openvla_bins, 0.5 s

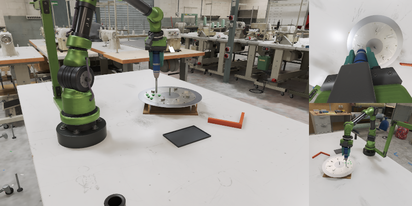R 11 -190 1077, 4 82 57, 99 6 -16, 37. Camera 401, 1 -94 -35

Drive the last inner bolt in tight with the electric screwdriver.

130 128 129 128 128 128 1
